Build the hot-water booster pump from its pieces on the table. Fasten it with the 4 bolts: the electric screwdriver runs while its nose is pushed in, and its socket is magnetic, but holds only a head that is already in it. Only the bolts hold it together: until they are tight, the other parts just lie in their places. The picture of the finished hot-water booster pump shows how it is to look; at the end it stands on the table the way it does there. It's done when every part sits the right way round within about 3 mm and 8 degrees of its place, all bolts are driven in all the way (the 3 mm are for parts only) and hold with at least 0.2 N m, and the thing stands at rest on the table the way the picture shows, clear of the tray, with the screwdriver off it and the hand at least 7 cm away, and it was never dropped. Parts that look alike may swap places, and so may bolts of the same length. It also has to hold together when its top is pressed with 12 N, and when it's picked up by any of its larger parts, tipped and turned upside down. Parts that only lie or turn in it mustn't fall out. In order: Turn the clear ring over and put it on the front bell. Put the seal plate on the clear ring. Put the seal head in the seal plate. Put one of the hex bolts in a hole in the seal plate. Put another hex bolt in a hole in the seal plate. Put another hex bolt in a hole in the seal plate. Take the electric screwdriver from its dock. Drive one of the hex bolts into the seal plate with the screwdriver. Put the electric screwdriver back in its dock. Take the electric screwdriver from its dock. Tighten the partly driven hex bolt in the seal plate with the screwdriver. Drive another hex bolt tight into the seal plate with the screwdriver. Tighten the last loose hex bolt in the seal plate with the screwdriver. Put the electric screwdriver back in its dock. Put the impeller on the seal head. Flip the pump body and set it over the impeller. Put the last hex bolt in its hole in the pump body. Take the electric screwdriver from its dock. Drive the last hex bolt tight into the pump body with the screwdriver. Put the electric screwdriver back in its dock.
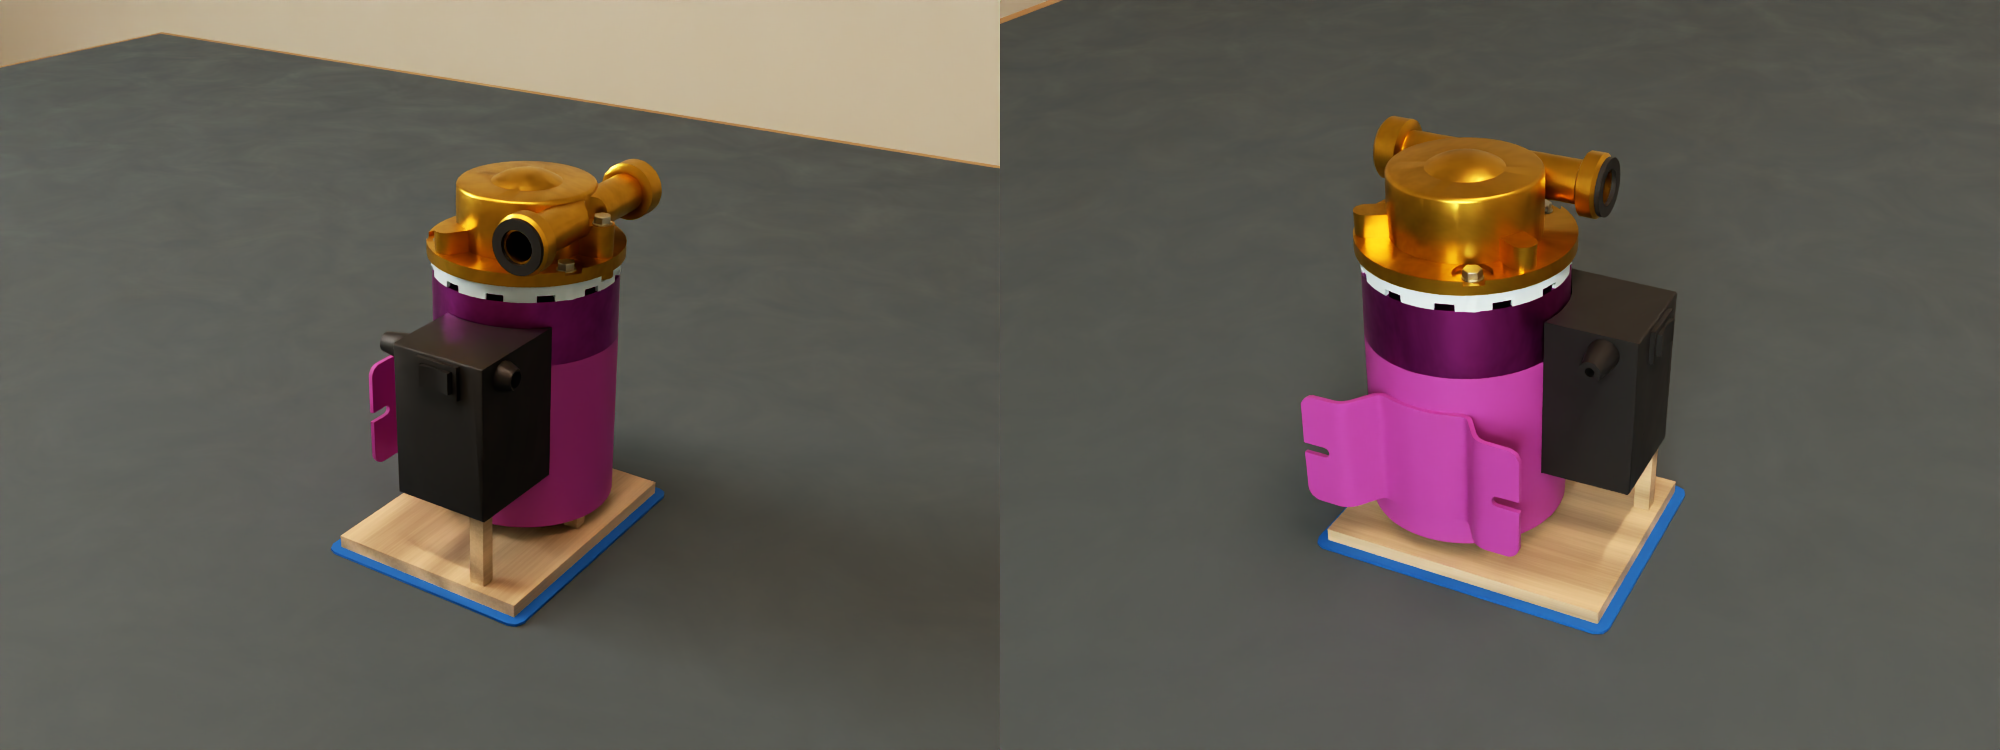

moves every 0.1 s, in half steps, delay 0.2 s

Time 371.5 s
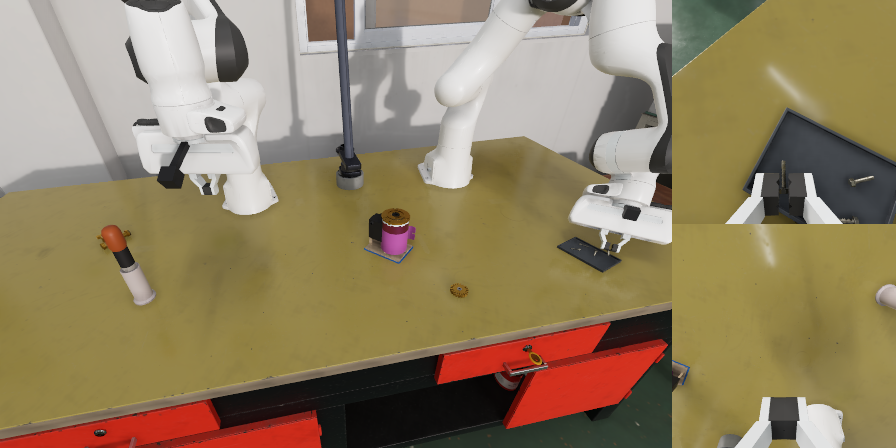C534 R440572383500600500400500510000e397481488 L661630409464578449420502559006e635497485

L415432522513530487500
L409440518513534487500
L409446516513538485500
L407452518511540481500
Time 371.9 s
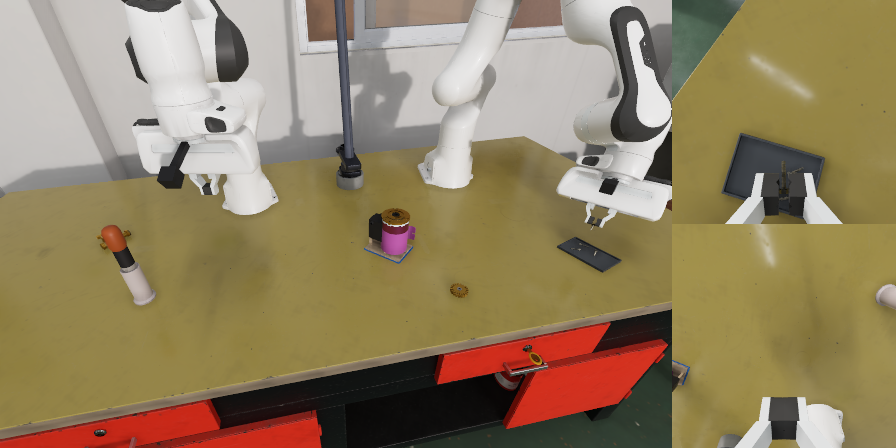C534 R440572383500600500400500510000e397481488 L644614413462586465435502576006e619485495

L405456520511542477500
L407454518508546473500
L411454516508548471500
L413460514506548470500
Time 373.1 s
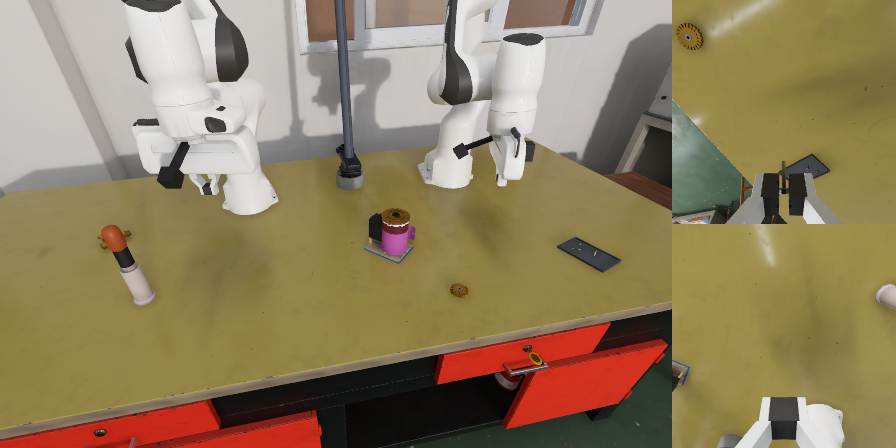C534 R440572383500600500400500510000e397481488 L588590421512599489533506594006e586478526

L407490514488544469500
L403496517484544471500
L401500521482542473500
L399506525482540475500
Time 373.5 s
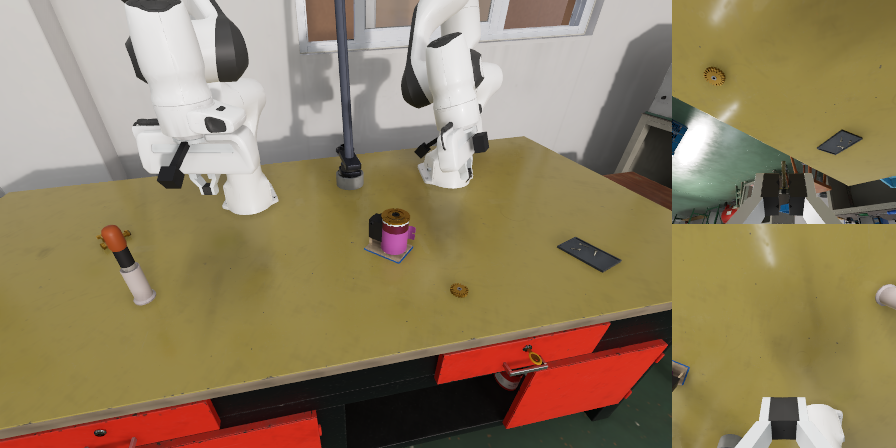C534 R440572383500600500400500510000e397481488 L567588424529592473564502577006e577480534

L400516527483538479500
L404528526483534483500
L413538524481532487500
L429554519481530491500e425542521
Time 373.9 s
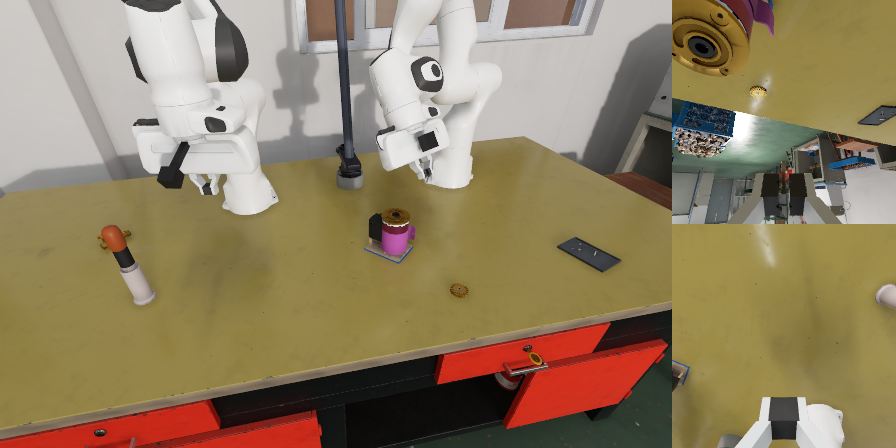C534 R440572383500600500400500510000e397481488 L546592430534581452583498556006e568484540

L449562515485526493500e414556528
L474554508492516497500
L492536501e458532505
L500516496
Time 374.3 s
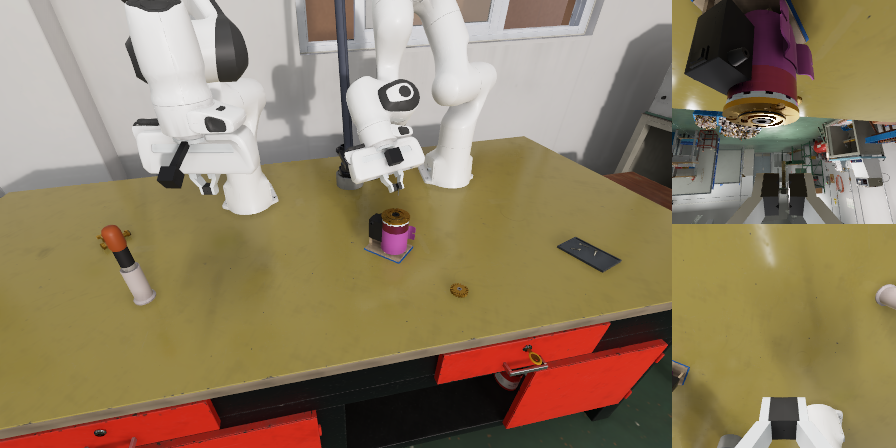C534 R440572383500600500400500510000e397481488 L534604433530573438591497541006e552495545

hold
hold
hold
hold
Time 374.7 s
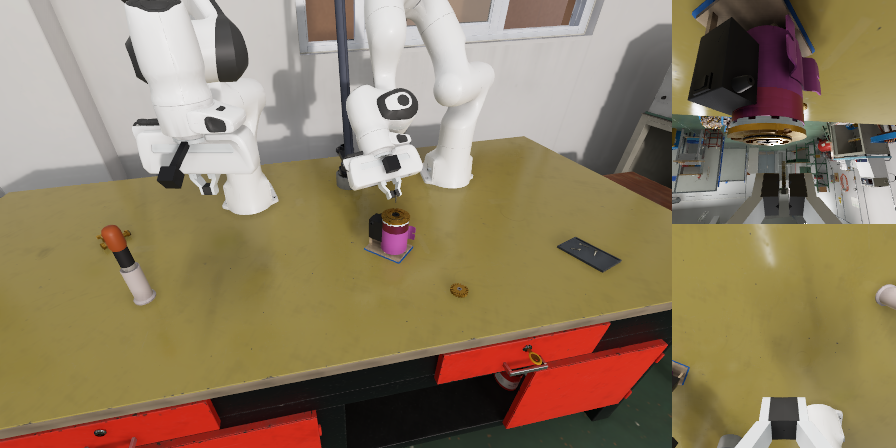C534 R440572383500600500400500510000e397481488 L534606433529573438592498540006e549497545

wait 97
L500502500
L500510500500500498500
L500524500498498498500
L500530502e470526502
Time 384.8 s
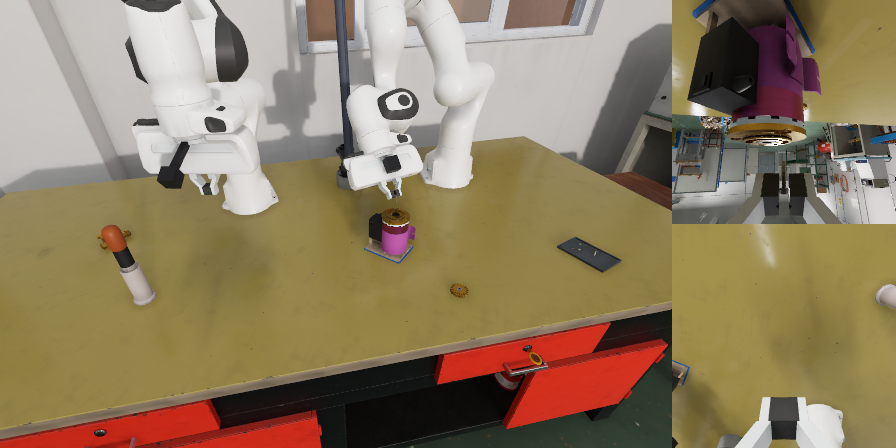C534 R440572383500600500400500510000e397481488 L534607433529573438591498540006e549497545

L500522502500498500500
hold
hold
hold
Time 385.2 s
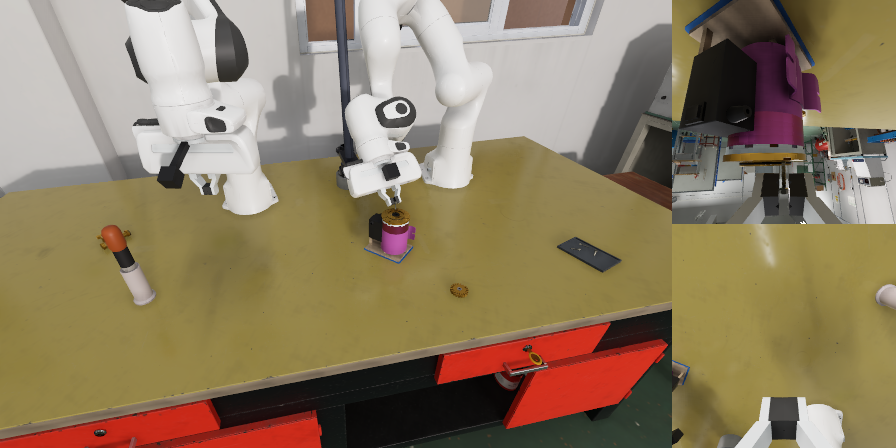C534 R440572383500600500400500510000e397481488 L534611433530572438591498542006e544501545

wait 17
L500504500
L500506500500502502500
L500506500
L500504500
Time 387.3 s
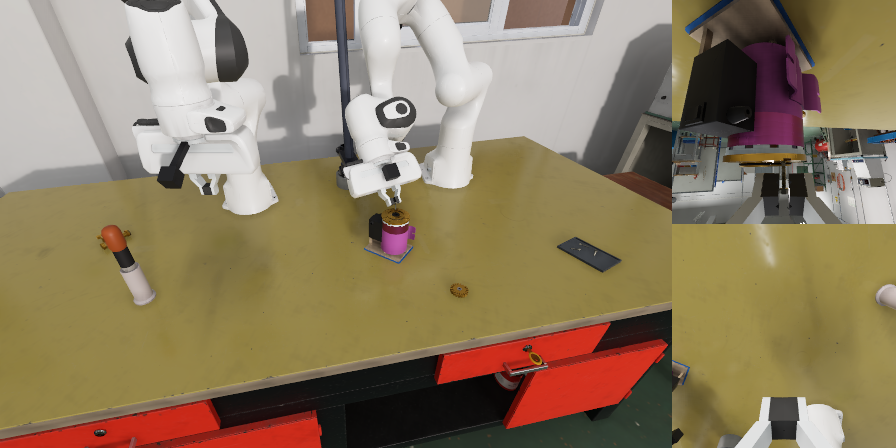C534 R440572383500600500400500510000e397481488 L534612433530573438591498542006e544501544

hold
hold
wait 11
L500500500498500500500
L500502502496502500500
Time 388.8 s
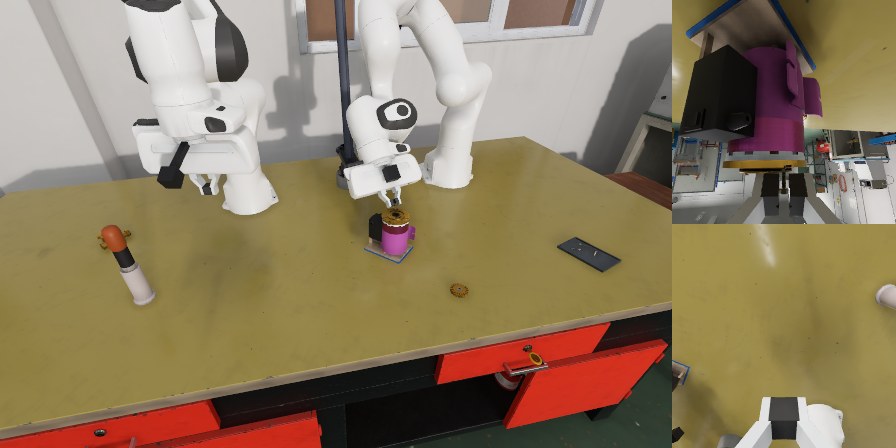C534 R440572383500600500400500510000e397481488 L534612433529573438591499541006e544501544

L502504502496504498500
hold
hold
hold
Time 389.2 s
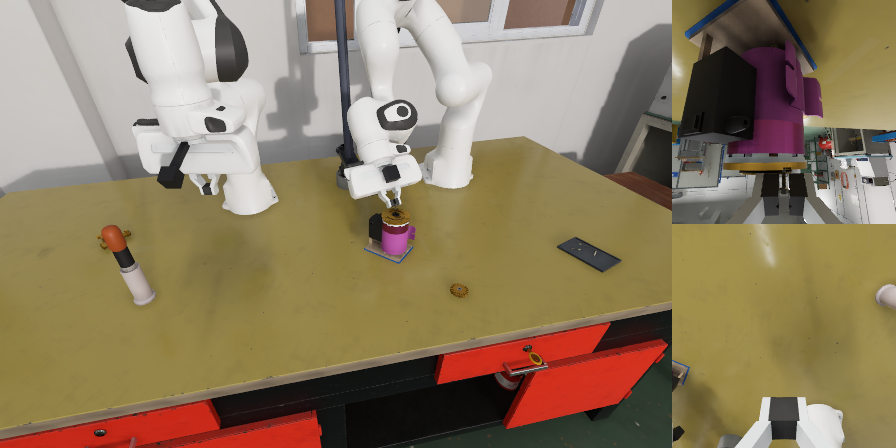C534 R440572383500600500400500510000e397481488 L534613433528571436592499540006e542503546

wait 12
L500500500500500500508
hold
hold
hold
hold
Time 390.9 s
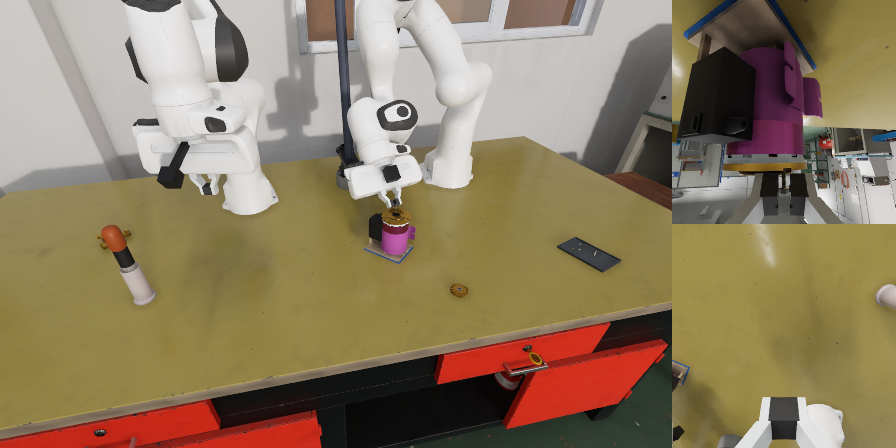C534 R440572383500600500400500510000e397481488 L534613433528571436592499540014e542503546

hold
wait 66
L496492506
L491478517
L495462520504498502500
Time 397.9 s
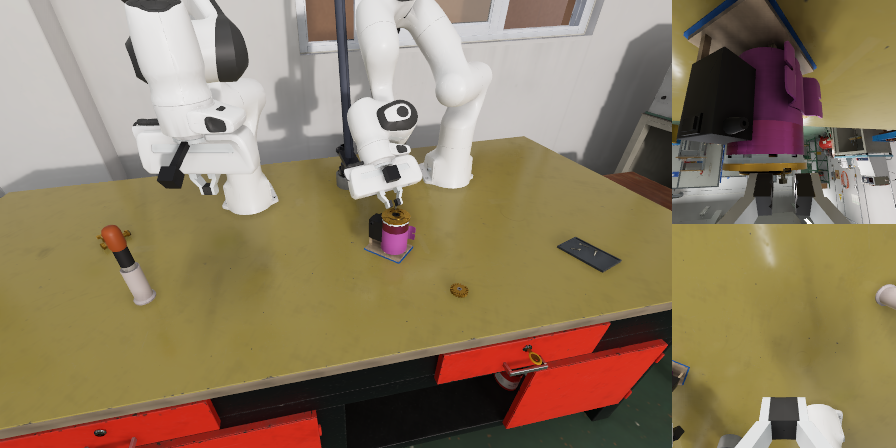C534 R440572383500600500400500510000e397481488 L534613433529571436592499540014e543503546

L511446509512492505500
L537450487521488509500
L563472460525486508500
L580492443524484506503
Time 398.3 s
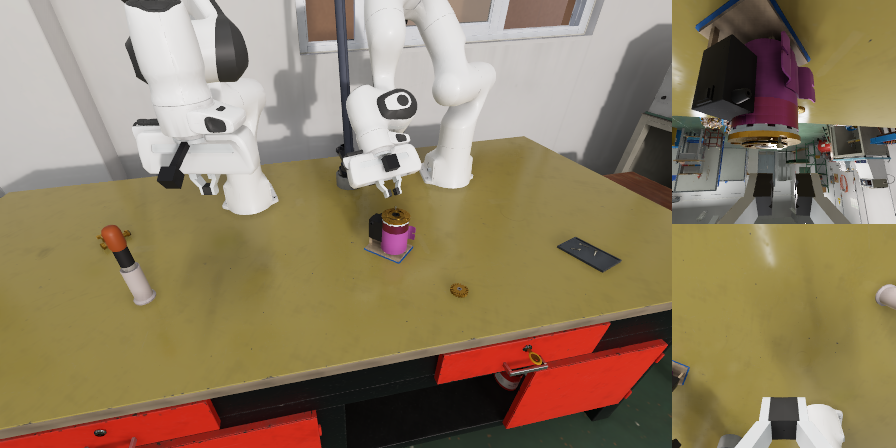C534 R440572383500600500400500510000e397481488 L535603436528576441591499542014e557491544

L588500440527484508500
L591502450531482510500
L596502464533480510496
L599504475535478510500
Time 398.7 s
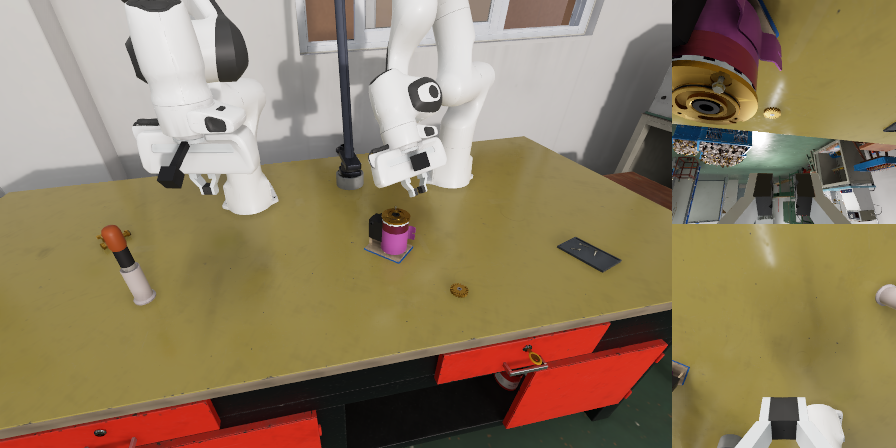C534 R440572384500600500400500510000e397481488 L553601425528588461586495551017e570482523

L601506485537476512500
L602508495537474514500
L603512509535474518500
L603514517532472522500
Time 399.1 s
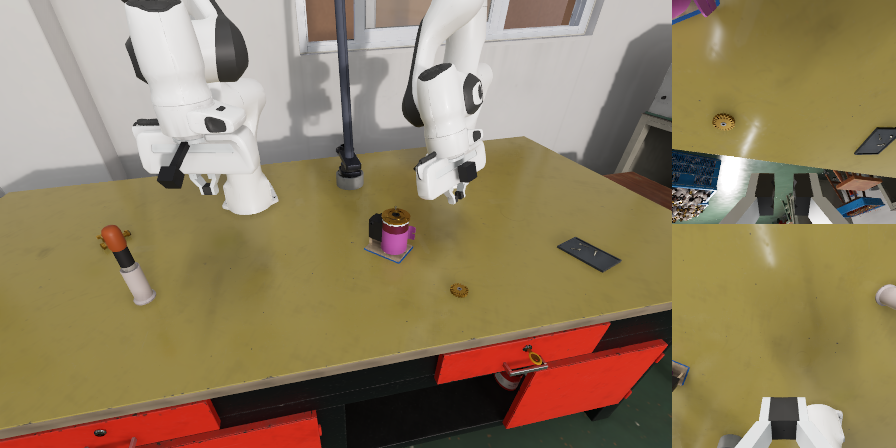C534 R440572383500600500400500510000e397481488 L574602420524597491577486563012e587479510

L602514519528470524500
L598518520524472526503
L593522516518474531500
L595522512512476533500
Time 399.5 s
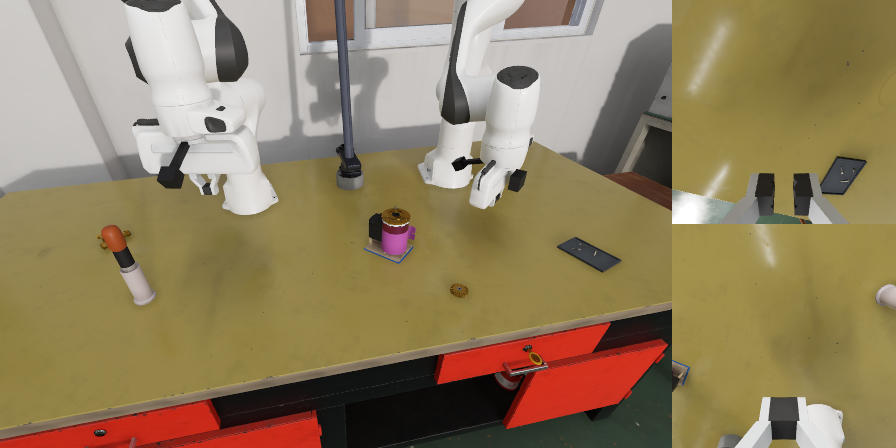C534 R440572383500600500400500510000e397481488 L597605423506598517566483574012e598479505

L599522507510478535495e593518476
L602522499508480534500
L604524491506480532500
L601526483506484530500
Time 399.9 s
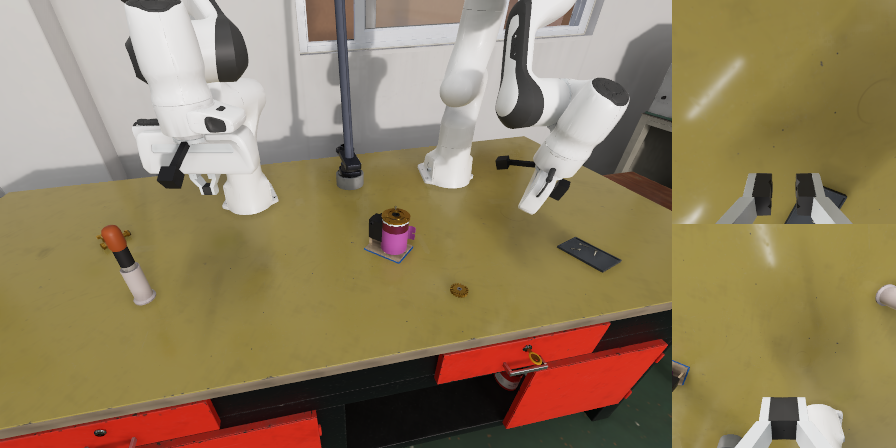C534 R440572383500600500400500510000e397481488 L618610425477594525556491583015e618483499

L599532481506486528500
L591538478506488524500
L582548474507488522500e595576476
L565558476507490518500
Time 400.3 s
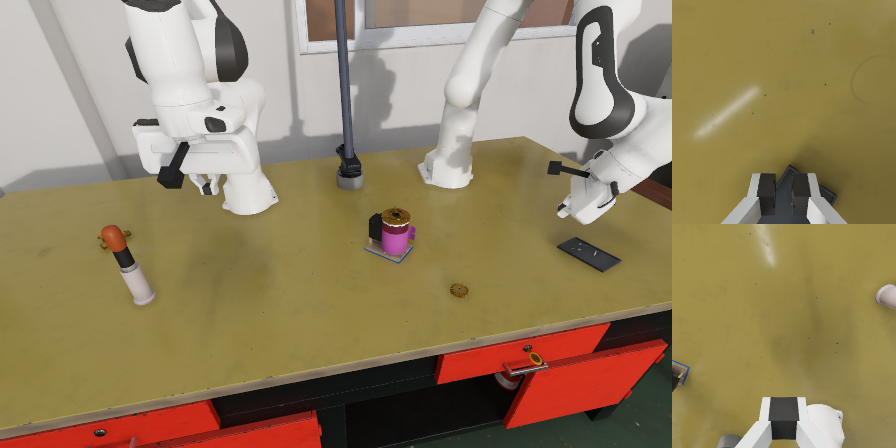C534 R440572383500600500400500510000e397481488 L640617422455585525547499588010e640495494

L539564481505492514500
L515556485503496510500
L506544494
L502526500
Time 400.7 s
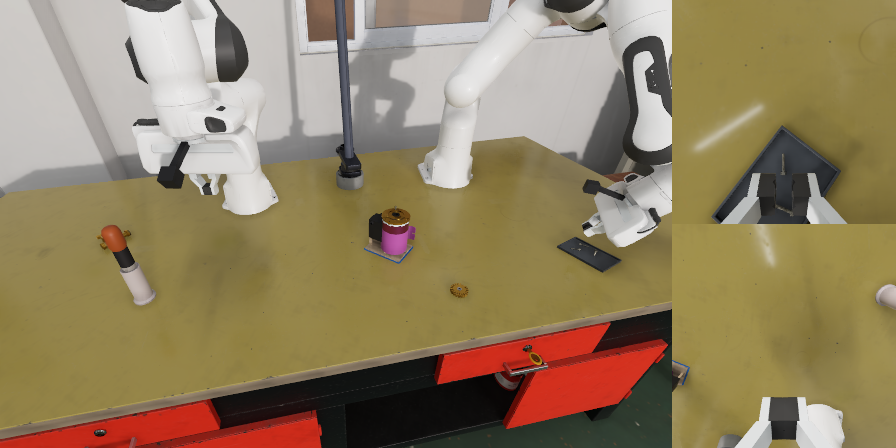C534 R440572383500600500400500510000e397481488 L652629417442577526541500591010e654510489

L500510500
L500502500
hold
hold
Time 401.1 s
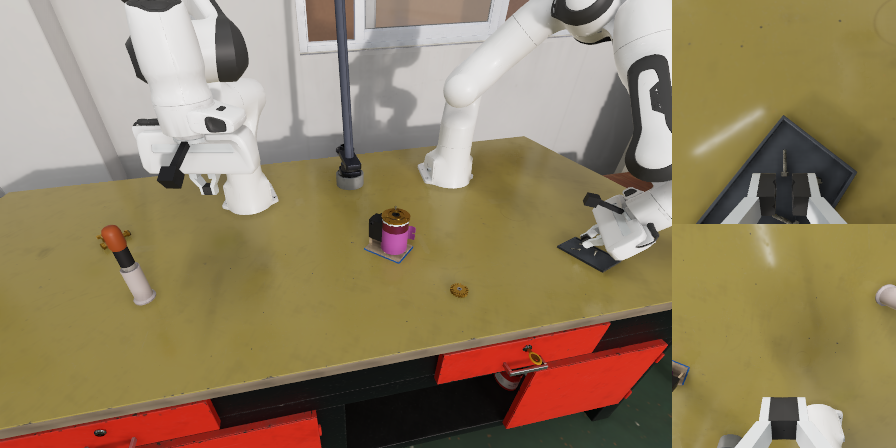C534 R440572383500600500400500510000e397481488 L652634417441577526540500591010e655512487

hold
hold
hold
hold
hold
hold
hold
hold
hold
hold
hold
hold
hold
hold
hold
hold
hold
hold
hold
hold
L500500500
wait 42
L498504500
L494518502
L490530507502500500500
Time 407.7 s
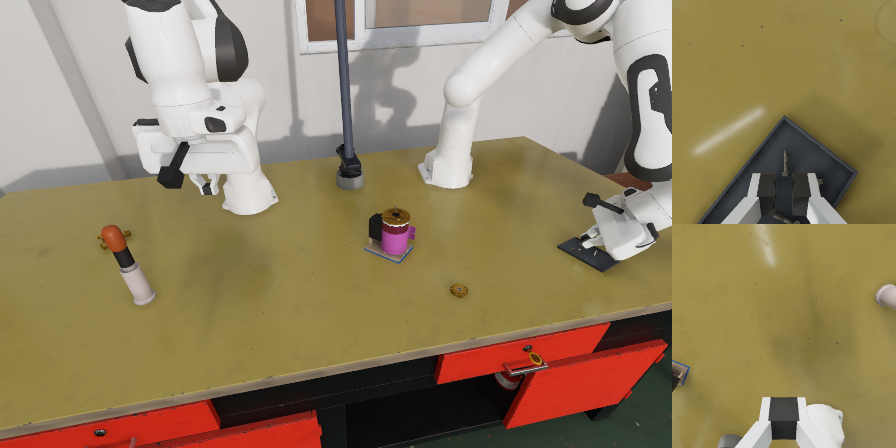C534 R440572383500600500400500510000e397481488 L652634417442577525540500591010e655512487

L492526507
L498512502
hold
hold
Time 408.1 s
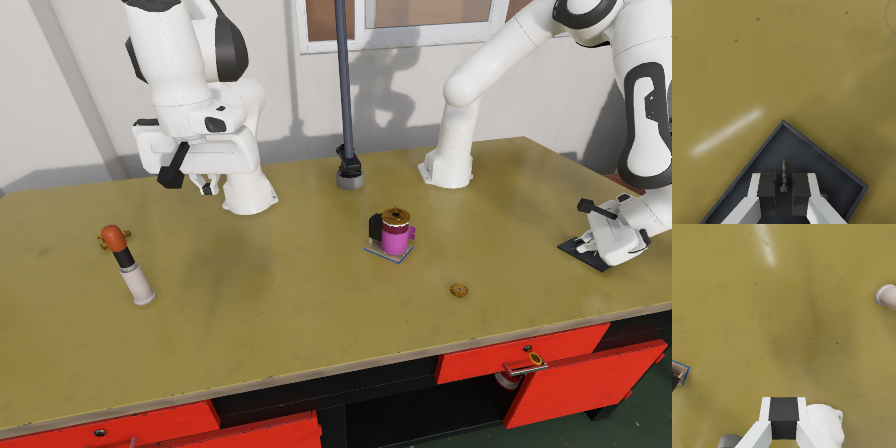C534 R440572383500600500400500510000e397481488 L651639418442577526540500592010e656515486

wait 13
L500500500500500500497
L500500500500500500497
L500500500500500500497
L500500500500500500497
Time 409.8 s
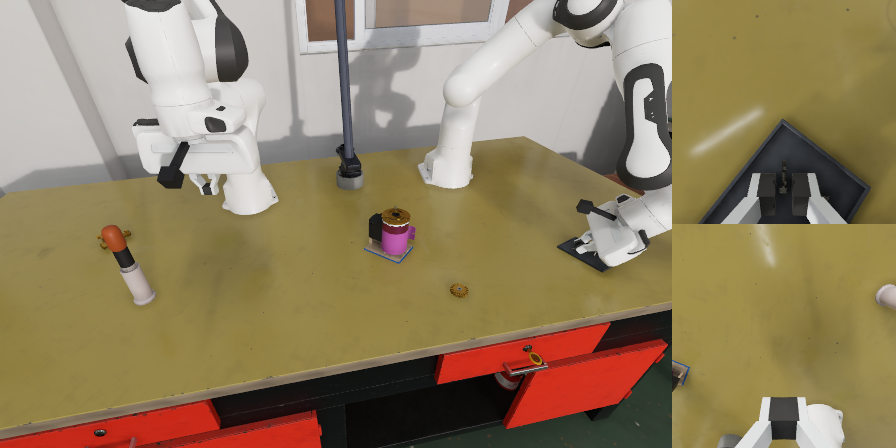C534 R440572383500600500400500510000e397481488 L651639418442577526540500591007e656515486

hold
hold
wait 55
L500492500
L498476500500502500500
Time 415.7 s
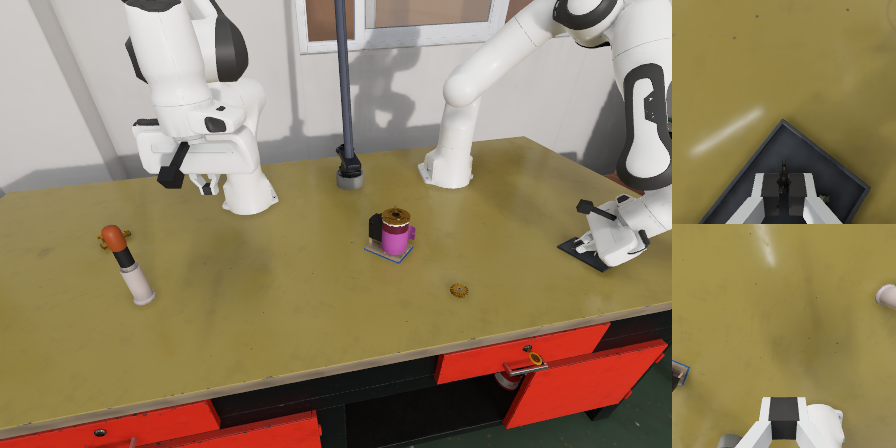C534 R440572383500600500400500510000e397481488 L651639418442577526540500591006e656515486

L494454502498510496500
L480434505495526490500
L462422509491538485500
L441420516489546485500
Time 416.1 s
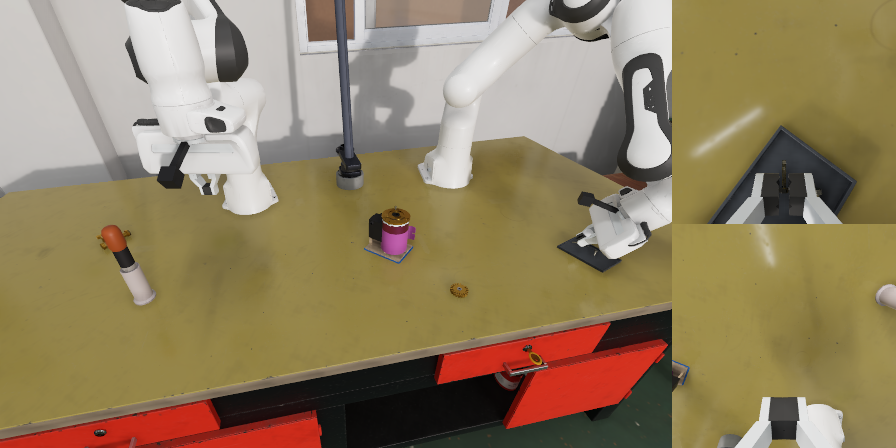C534 R440572383500600500400500510000e397481488 L649630419447579530549500587006e651507488

L429428519487548487500e424428529
L425440515485550487500
L431450513485550489500
L434456506484550493500
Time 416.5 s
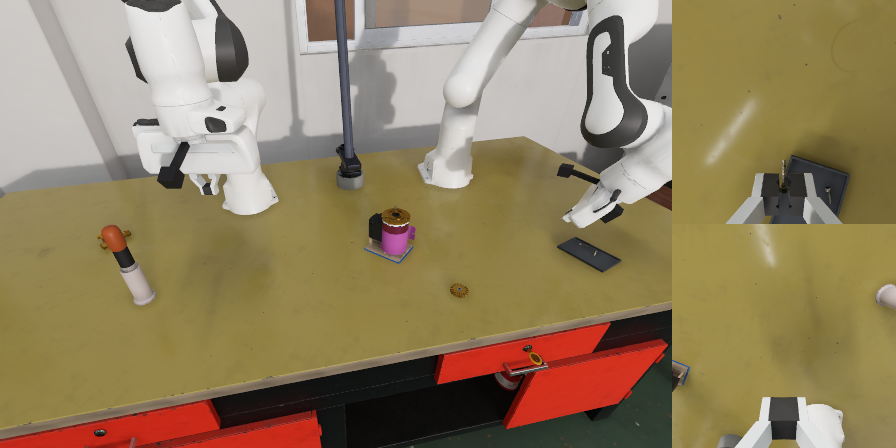C534 R440572383500600500400500510000e397481488 L635614422468588536576501565006e634492493

L440464502480550497500
L442472500478550499500
L444476498478548501500
L444476496476546504500
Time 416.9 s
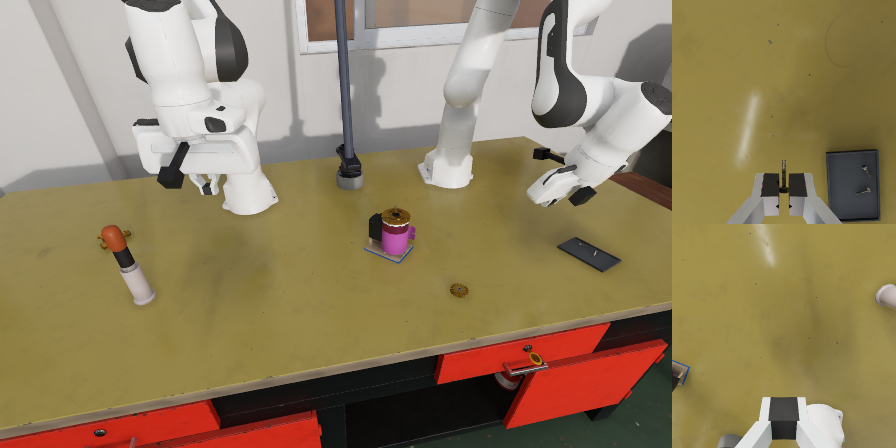C534 R440572383500600500400500510000e397481488 L621606423485594532595505530006e617483499

L443476492474546506500
L445480492474546508500
L447484491475546510500
L449486491473544510500
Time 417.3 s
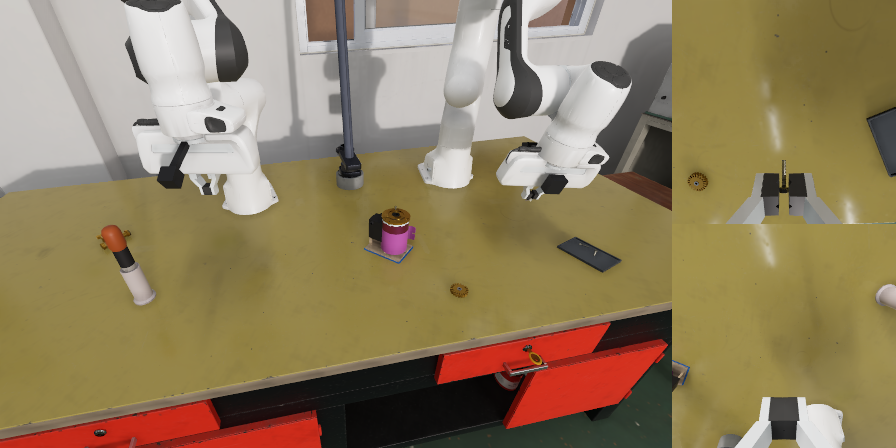C534 R440572383500600500400500510000e397481488 L609602421490598518599511493006e599479505

L449486491471544510500
L447488491471544512500
L447492489473544514500
L445494490473544514500
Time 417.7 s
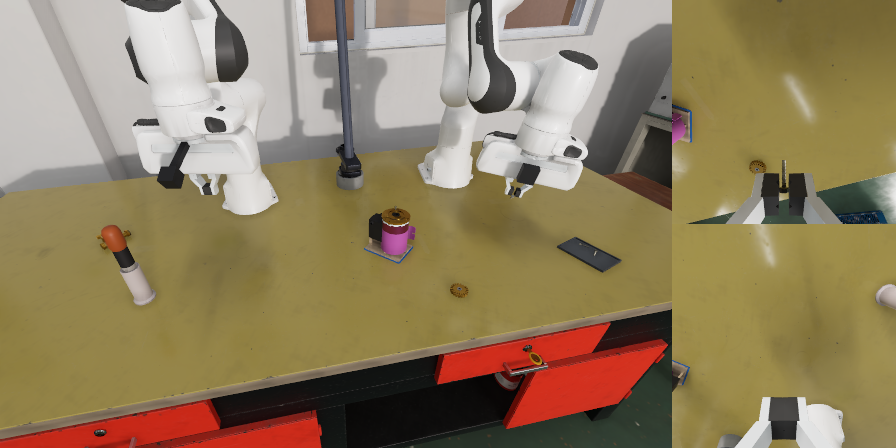C534 R440572383500600500400500510000e397481488 L598599420486599501589513457006e587479512

L443494492473544514500
L443490490475544516500
L443490490477546518500
L439490492477546518500
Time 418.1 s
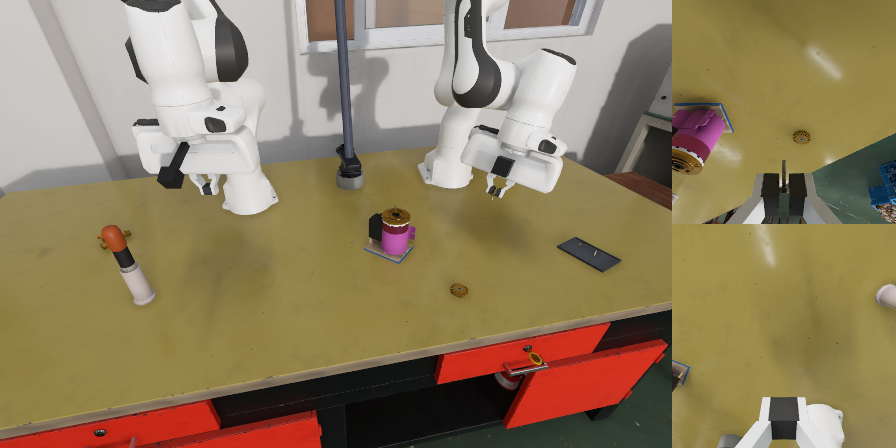C534 R440572383500600500400500510000e397481488 L586597417474596489568510427006e586478516

L433490494479546517500
L430490497483548517500
L424492499485548519500
L416494504489548521500
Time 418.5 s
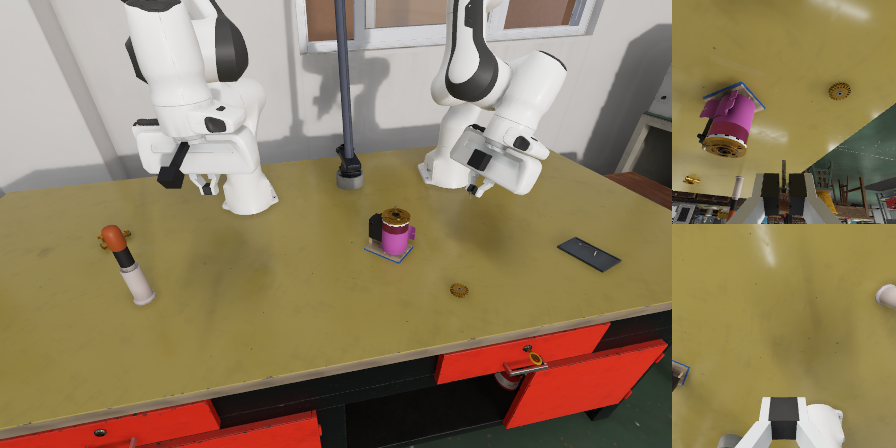C534 R440572383500600500400500510000e397481488 L571595416457590487536504407006e588478515

L410500510491550521500
L407508514495550522500
L411520514499548522500
L429538511501544522500e554524410
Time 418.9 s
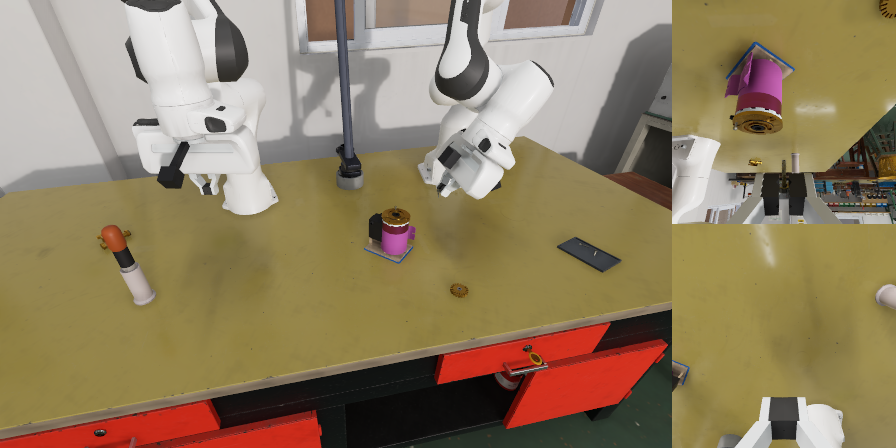C534 R440572383500600500400500510000e397481488 L552595418442581501499500400006e592479508

L452550507503536518500
L480546503503520512500
L496532500
L502514498500500502500
